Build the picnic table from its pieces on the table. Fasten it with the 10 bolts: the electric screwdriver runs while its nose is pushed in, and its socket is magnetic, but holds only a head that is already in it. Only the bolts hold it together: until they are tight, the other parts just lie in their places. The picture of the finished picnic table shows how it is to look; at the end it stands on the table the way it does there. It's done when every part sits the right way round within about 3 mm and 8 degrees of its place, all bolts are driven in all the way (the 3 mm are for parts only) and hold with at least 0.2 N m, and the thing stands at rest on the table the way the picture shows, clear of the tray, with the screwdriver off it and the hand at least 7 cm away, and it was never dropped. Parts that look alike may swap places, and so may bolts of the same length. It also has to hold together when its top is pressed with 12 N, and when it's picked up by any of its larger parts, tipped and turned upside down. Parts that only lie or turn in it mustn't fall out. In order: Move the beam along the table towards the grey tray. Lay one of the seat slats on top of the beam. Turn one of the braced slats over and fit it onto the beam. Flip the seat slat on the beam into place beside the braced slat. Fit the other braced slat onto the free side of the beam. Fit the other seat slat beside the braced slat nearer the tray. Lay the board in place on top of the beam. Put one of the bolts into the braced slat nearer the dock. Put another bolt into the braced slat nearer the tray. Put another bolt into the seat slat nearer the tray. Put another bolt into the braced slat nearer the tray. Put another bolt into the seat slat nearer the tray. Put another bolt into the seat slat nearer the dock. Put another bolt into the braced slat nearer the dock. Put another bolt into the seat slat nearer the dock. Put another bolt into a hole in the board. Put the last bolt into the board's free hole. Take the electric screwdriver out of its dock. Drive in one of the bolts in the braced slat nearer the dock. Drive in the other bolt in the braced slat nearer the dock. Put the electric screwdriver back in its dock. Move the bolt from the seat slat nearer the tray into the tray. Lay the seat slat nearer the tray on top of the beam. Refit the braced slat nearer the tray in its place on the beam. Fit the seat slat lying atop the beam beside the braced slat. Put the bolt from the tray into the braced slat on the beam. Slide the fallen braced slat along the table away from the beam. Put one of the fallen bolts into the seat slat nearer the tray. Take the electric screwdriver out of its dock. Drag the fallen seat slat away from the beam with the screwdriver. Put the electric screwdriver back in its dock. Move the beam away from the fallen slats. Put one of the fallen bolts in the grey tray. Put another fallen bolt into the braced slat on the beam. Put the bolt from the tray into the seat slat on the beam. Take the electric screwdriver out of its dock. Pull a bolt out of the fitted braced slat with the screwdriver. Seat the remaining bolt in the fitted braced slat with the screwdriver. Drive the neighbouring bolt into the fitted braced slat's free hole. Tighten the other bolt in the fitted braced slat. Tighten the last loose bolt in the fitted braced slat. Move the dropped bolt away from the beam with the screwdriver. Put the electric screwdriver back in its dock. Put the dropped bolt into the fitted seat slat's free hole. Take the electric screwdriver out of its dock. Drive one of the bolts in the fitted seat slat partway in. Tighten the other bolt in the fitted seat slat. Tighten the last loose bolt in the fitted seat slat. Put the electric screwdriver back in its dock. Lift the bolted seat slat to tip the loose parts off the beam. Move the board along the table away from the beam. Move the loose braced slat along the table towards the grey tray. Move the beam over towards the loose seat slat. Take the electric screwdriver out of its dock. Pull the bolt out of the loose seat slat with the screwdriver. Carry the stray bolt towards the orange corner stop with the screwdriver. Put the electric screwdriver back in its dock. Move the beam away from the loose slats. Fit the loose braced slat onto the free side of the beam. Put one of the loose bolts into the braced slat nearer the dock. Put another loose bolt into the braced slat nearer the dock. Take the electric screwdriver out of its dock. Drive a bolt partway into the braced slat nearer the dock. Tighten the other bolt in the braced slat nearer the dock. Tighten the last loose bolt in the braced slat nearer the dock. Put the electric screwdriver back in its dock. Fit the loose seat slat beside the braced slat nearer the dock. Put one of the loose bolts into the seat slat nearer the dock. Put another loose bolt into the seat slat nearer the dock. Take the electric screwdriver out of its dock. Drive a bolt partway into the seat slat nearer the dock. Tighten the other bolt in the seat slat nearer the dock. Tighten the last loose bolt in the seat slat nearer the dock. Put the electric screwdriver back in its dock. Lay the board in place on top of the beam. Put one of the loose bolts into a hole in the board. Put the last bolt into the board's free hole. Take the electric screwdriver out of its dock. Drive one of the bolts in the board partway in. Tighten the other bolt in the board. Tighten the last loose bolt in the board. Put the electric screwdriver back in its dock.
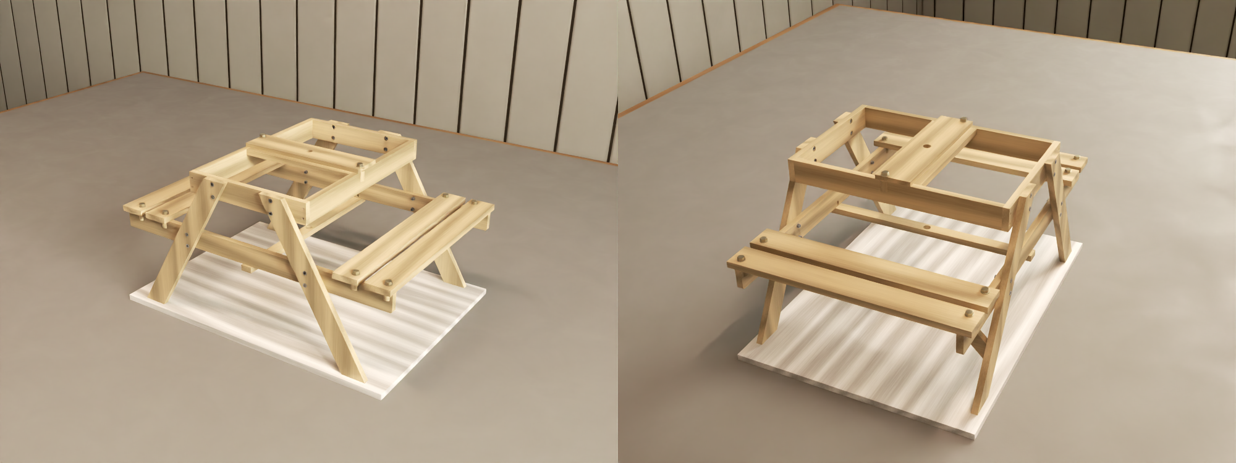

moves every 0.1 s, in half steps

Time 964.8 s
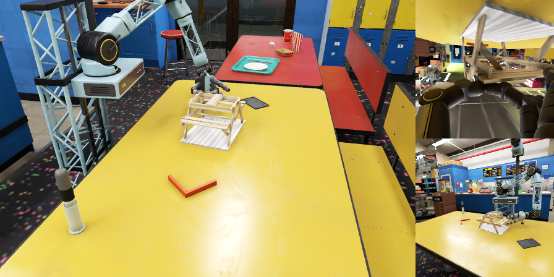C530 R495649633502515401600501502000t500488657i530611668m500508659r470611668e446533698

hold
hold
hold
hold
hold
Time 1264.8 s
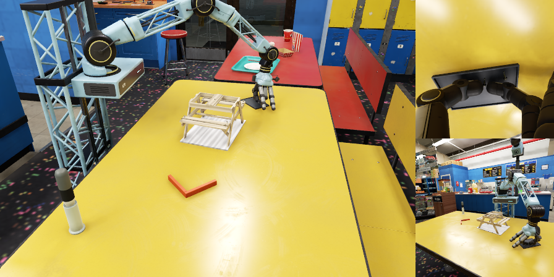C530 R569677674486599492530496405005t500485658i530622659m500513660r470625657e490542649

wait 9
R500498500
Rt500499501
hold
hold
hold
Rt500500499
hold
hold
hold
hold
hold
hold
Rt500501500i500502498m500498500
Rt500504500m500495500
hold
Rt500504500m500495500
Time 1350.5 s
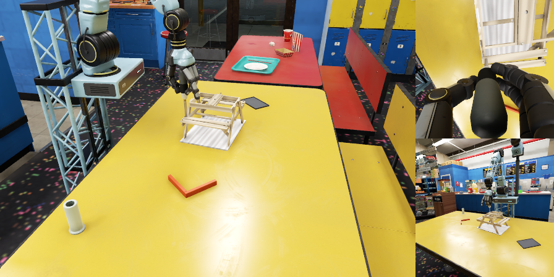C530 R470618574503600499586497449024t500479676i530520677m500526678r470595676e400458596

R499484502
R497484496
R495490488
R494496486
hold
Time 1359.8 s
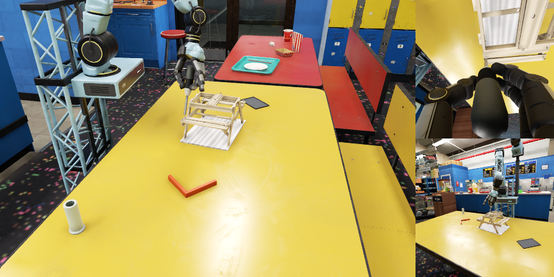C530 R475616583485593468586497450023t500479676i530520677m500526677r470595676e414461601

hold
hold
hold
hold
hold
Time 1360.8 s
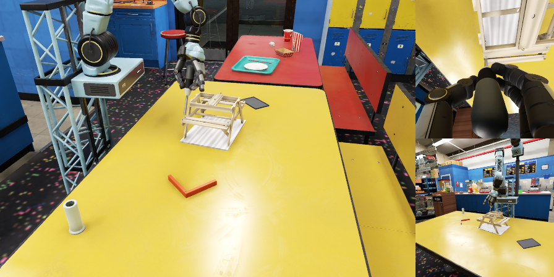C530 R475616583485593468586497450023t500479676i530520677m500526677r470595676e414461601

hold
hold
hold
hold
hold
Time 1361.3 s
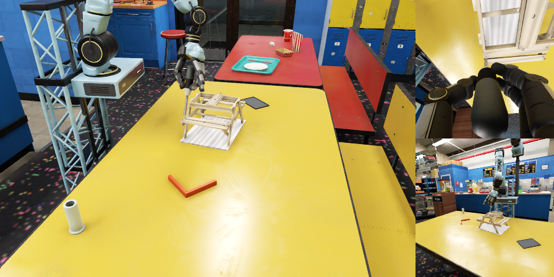C530 R475616583485593468586497450023t500479676i530520677m500526677r470595676e414461601

hold
hold
hold
hold
hold
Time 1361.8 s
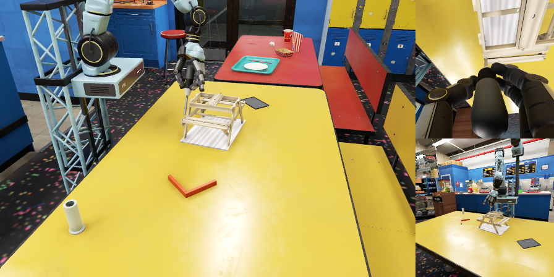C530 R475616583485593468586497450023t500479676i530520677m500526677r470595676e414461601

hold
hold
R503496499
R506494497503500499500
R515490490505500498500
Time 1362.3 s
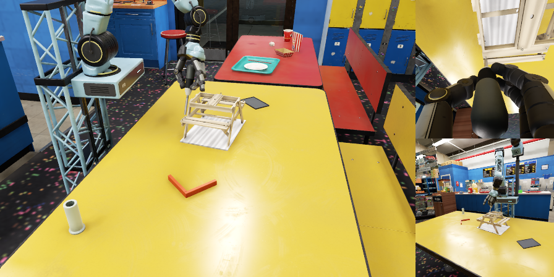C530 R476616582485594468586497450023t500479676i530520677m500526677r470595676e414461601

R531486480507500495500
R549486472510500494500
R564490462515500492500
R572492455518500492500
R576492452518500492500
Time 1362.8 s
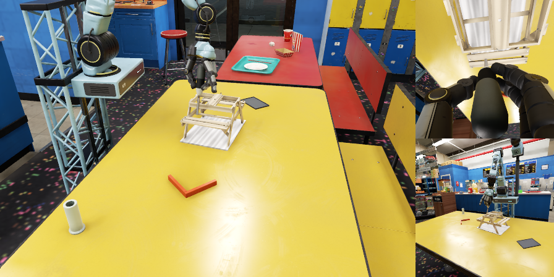C530 R490613574490597480586498449023t500479676i530520677m500526677r470595676e417462596

R578492451517500489500e531516455
R579494449517502489500
R577496450517502489500m500479493
R570498458516500491500
R559502466514500491500
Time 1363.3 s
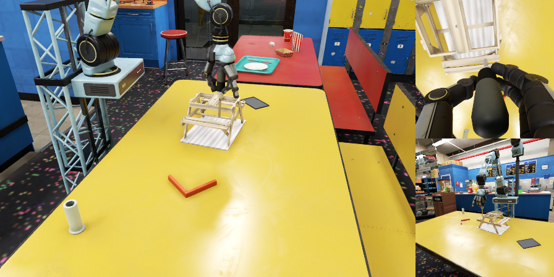C530 R509613563497600494586499448024t500479675i530520677m500526678r470595676e427468584

R541508474508500493500
R525512484505500496500
R511510492m500478492
R504506497501500498500
R499502502
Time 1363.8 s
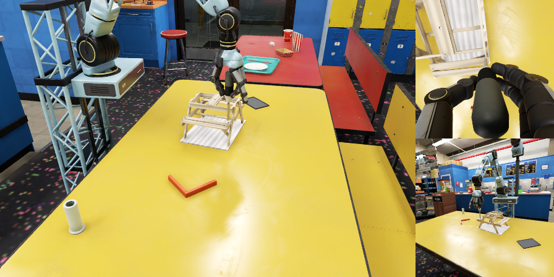C530 R517615558500600500586500448024t500479675i530520677m500526678r470595676e432471578

hold
hold
hold
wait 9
R499498497
R500498496
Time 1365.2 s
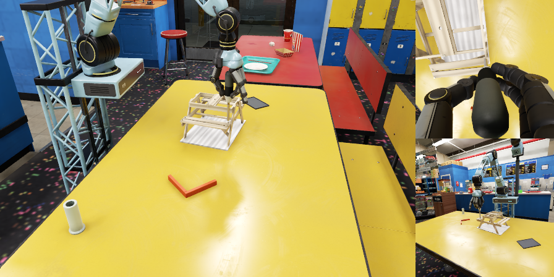C530 R517616558501600500586500448024t500479675i530520677m500526678r470595676e432471578

R502500496
R501502498
R500504500
R500504500
R500504500
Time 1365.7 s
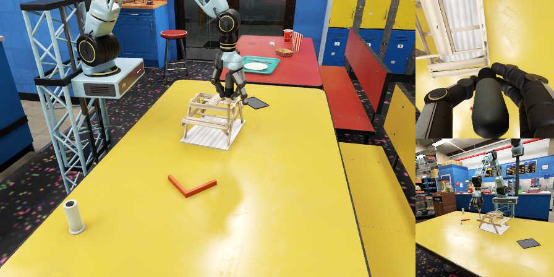C530 R517617557501600500586500448024t500479675i530520677m500526678r470595676e433471578

R498502499
R498502499
R498504499
hold
hold
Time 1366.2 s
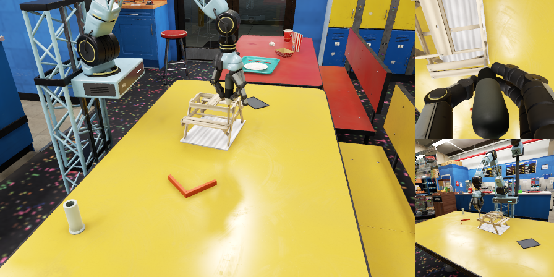C530 R517618557501600500586499448023t500479675i530520677m500526678r470595676e433471578

hold
hold
R500502500
R500498500
hold
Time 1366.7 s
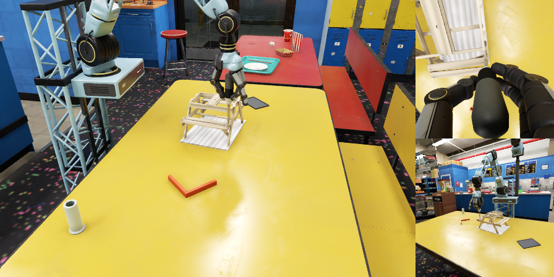C530 R517618557501600500586499448024t500479675i530520677m500526678r470595676e433471578

hold
hold
hold
hold
hold
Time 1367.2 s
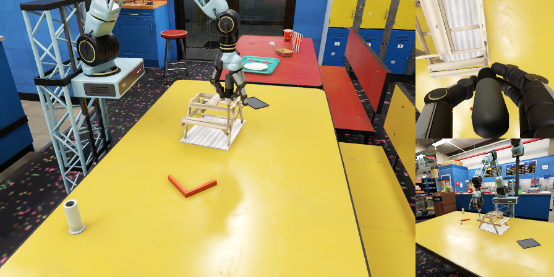C530 R517618557501600500586499448024t500479675i530520677m500526678r470595676e433471578

hold
hold
hold
hold
R500502500
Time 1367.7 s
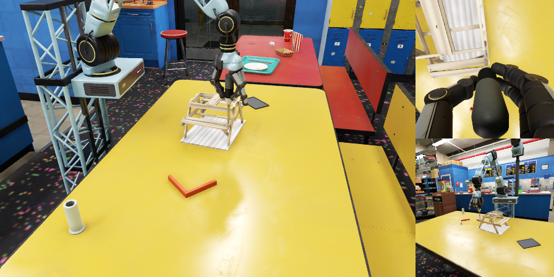C530 R517618557501600500586499448024t500479675i530520677m500526678r470595676e433471578

R500504500
R498508499
R498512499
R499510502
R499508502
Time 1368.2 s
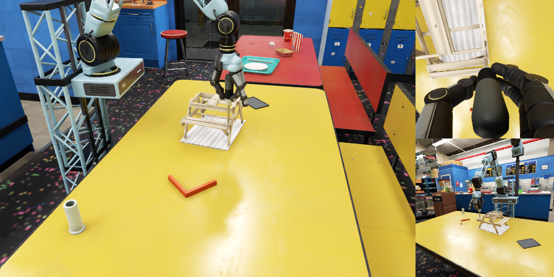C530 R517619557501600500586499448023t500480675i530520677m500526678r470595676e433472577

hold
hold
hold
R500506500
hold
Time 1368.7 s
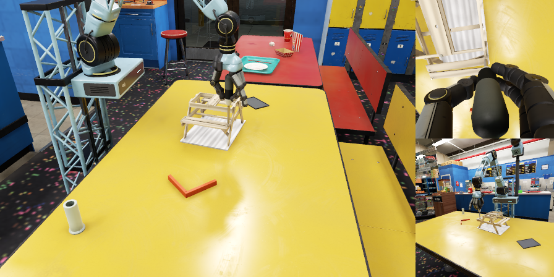C530 R517619557501600500586499448023t500480675i530520677m500526678r470595676e433472577

hold
hold
hold
hold
hold
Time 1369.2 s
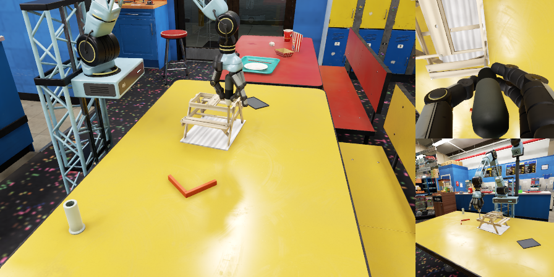C530 R517619557501600500586499448023t500480675i530520677m500526678r470595676e434472577

hold
hold
hold
hold
hold
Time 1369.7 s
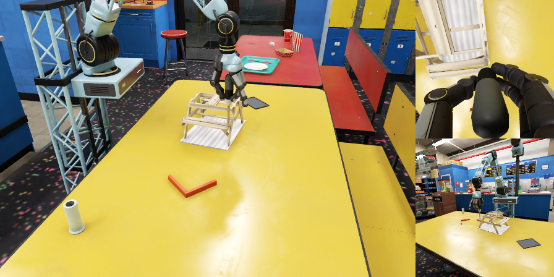C530 R517619557501600500586499448023t500480675i530520677m500526678r470595676e434472577

hold
hold
hold
hold
hold
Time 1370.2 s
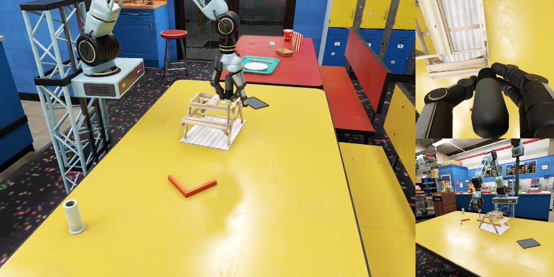C530 R517619557501600500586499448023t500480675i530520677m500526678r470595676e434472577

hold
Rt500524488m500479493
hold
hold
hold
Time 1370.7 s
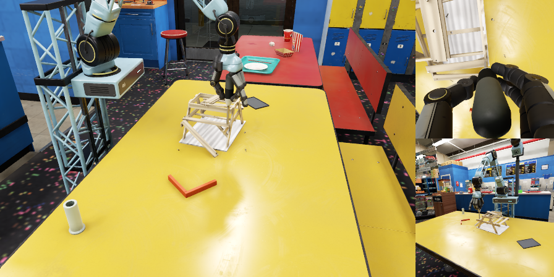C530 R517619557501600500586499448024t500480675i530520677m500527677r470595676e434472577

R500506500
hold
hold
R499506502t500524489
Rm500478493
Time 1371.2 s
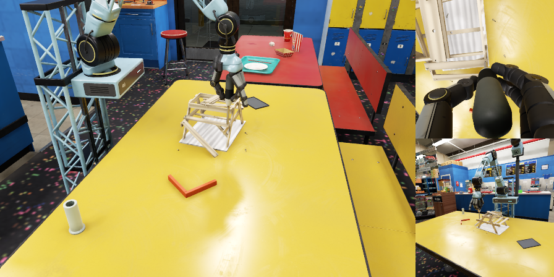C530 R517619557501600500586499449024t500480675i530520677m500527677r470595676e434472577

hold
R498506499
hold
hold
R499508502
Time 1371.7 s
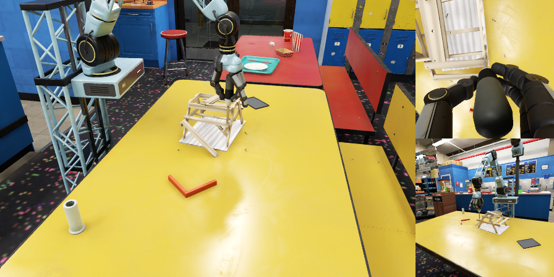C530 R517619557501600500586499448024t500480675i530520677m500527677r470595676e434472577

hold
R500506500
hold
hold
hold
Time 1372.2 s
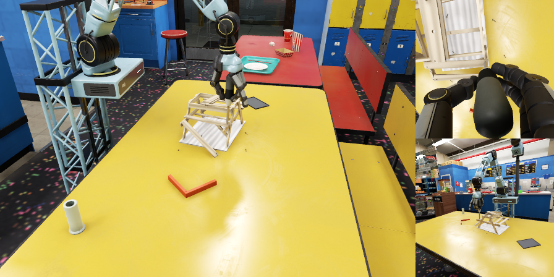C530 R517619557501600500586499448024t500480675i530520677m500527677r470595676e434472577

hold
hold
hold
R498508499
hold
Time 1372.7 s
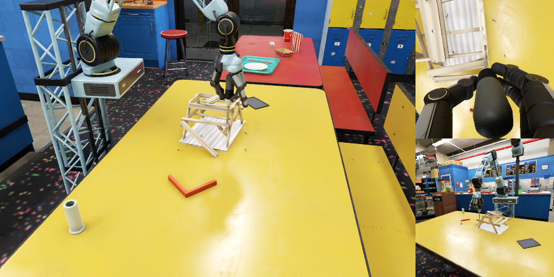C530 R517620557501600500586499448024t500480675i530520677m500527677r470595676e434472577

hold
hold
hold
Re515502526
hold
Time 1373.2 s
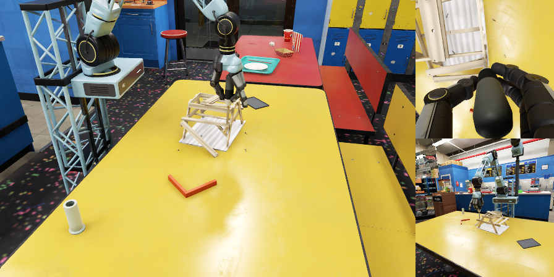C530 R517620557501600500586499448024t500480675i530520677m500527677r470595676e435472579

R501506503
R499502497
R496500495503500499500
R489504487513500493500e490500481
R481508472523500487500e484500466
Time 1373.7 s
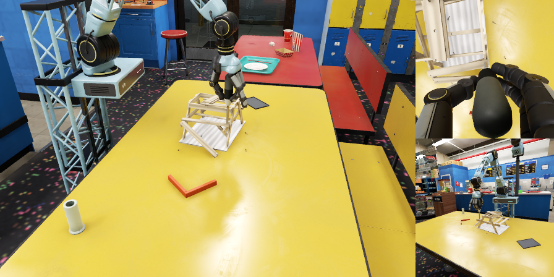C530 R516619556503600504586499448024t500480675i530520677m500527677r470595676e434471579

R477512463529500484500e482504457
R477516463532500483500e486508450
R477518463533500481500e493514444
R479520464530500482500e500518445
R485514476520502488500
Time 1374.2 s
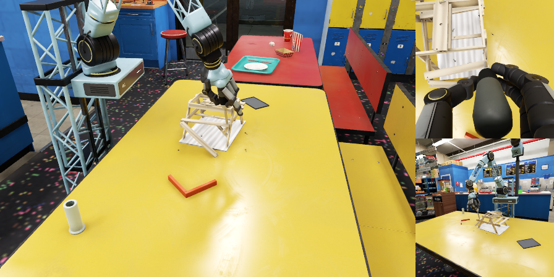C530 R511622547519593531586499449024t500480675i530520677m500527677r470595676e430473567

R495502493
R502490505498500504500
R506484510493500505500
R507486508
Ri500481492
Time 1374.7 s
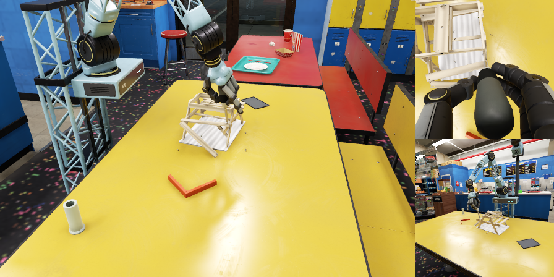C530 R511619548520593531585499448024t500480675i530520677m500527678r470595676e429472568

hold
hold
hold
hold
hold
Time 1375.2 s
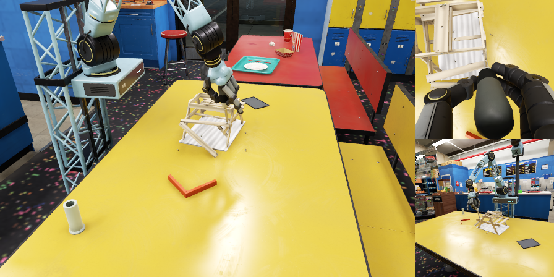C530 R511619547520593531585499448024t500480675i530520677m500527678r470595676e429472568

hold
hold
hold
hold
hold
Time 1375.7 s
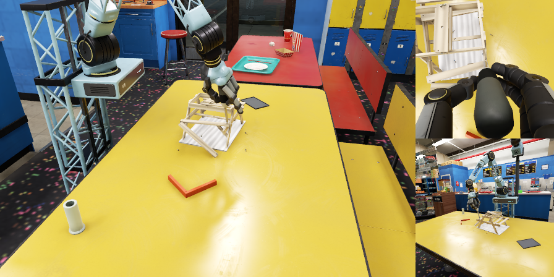C530 R511619547520593531585499448024t500480675i530520677m500527678r470595676e429472568

hold
hold
hold
Ri500480492
hold
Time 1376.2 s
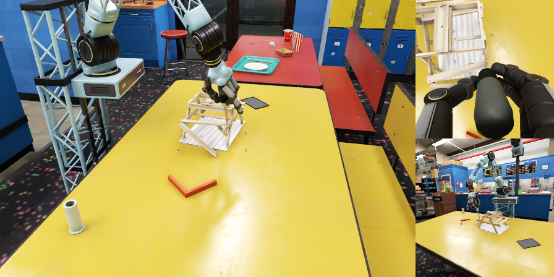C530 R511619547520593531585499448024t500480675i530520677m500527678r470595676e429472568

hold
hold
hold
hold
hold
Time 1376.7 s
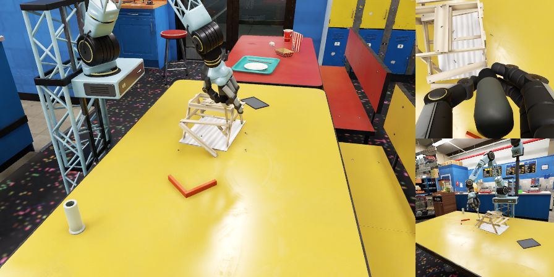C530 R511619547520593531585499448024t500480675i530520677m500527678r470595676e429472568

hold
hold
Rt500523490
hold
hold
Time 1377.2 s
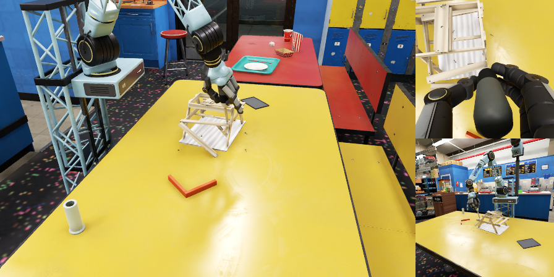C530 R511620547520593531585499448024t500480675i530520677m500527678r470595676e429472568

hold
hold
hold
hold
hold
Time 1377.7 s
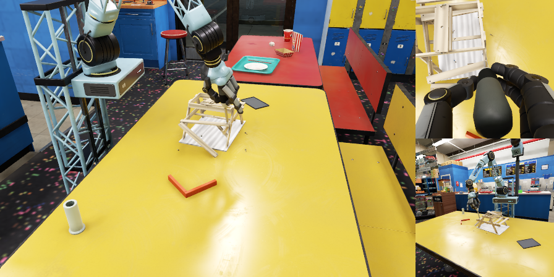C530 R511620547520593531585499448024t500480675i530520677m500527678r470595676e429472568

hold
hold
hold
hold
hold
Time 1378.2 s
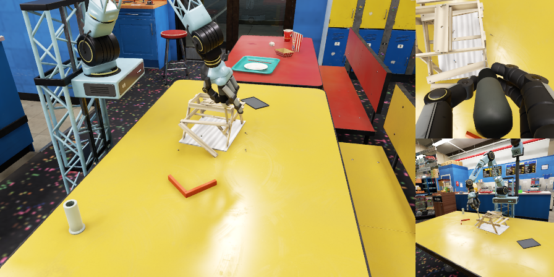C530 R511620547520593531585499448024t500480675i530520677m500527678r470595676e429472568

hold
hold
hold
hold
hold
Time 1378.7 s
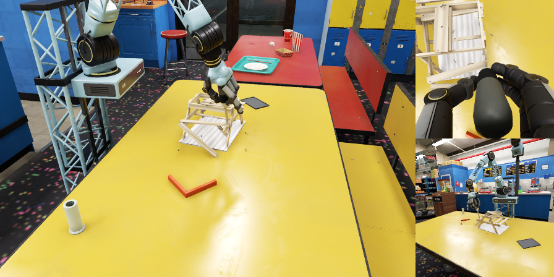C530 R511620547520593531585499448024t500480675i530520677m500527678r470595676e429472568

hold
hold
hold
hold
hold
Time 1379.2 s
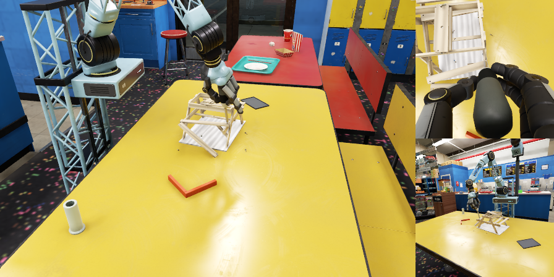C530 R511620547520593531585499448024t500480675i530520677m500527678r470595676e429472568

hold
hold
hold
hold
hold
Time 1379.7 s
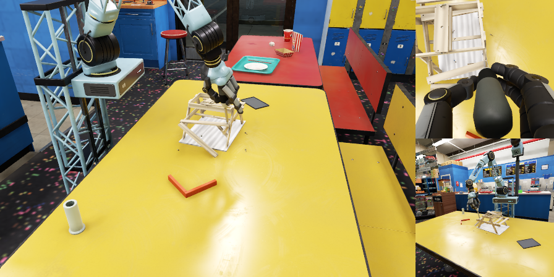C530 R511620547520593531585499448024t500480675i530520677m500527678r470595676e429472568

hold
hold
hold
hold
hold
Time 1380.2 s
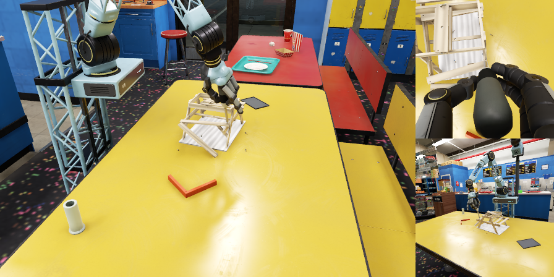C530 R511620547520593531585499448024t500480675i530520677m500527678r470595676e429472568

hold
hold
hold
hold
hold
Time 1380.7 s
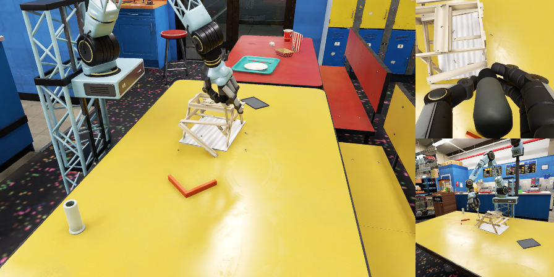C530 R511620547520593531585499448024t500480675i530520677m500527678r470595676e429472568

hold
hold
hold
hold
hold
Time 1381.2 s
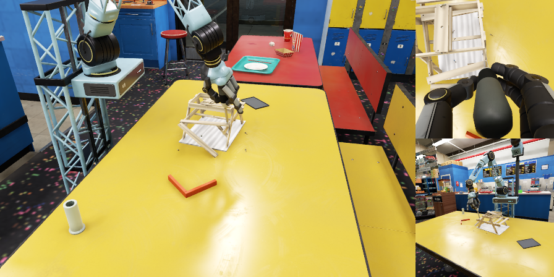C530 R511620547520593531585499448024t500480675i530520677m500527678r470595676e429472568

hold
hold
hold
hold
hold
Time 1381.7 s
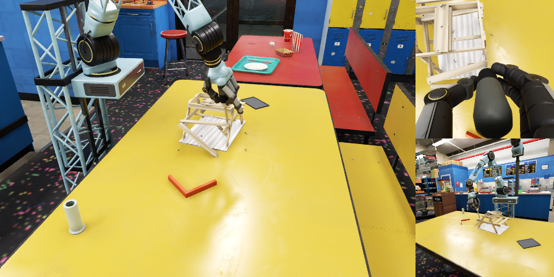C530 R511620547520593531585499448024t500480675i530520677m500527678r470595676e429472568

hold
hold
hold
hold
hold
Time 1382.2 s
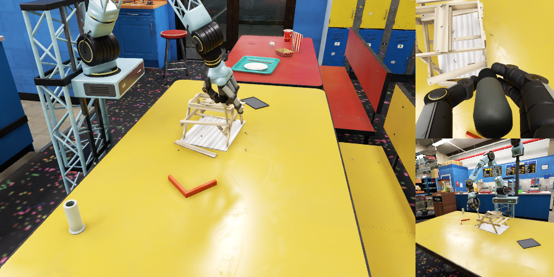C530 R511620547520593531585499448024t500480675i530520677m500527678r470595676e429472568

hold
hold
hold
hold
hold
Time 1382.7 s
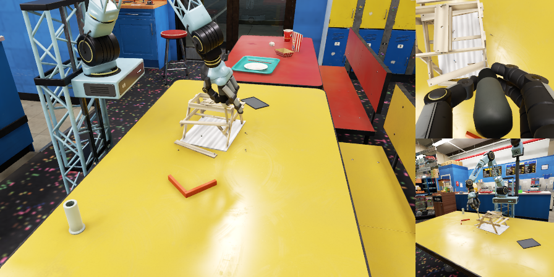C530 R511620547520593531585499448024t500480675i530520677m500527678r470595676e429472568

hold
hold
hold
hold
hold
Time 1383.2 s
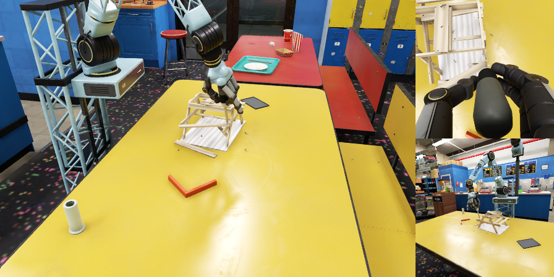C530 R511620547520593531585499448024t500480675i530520677m500527678r470595676e429472568

hold
hold
hold
hold
hold
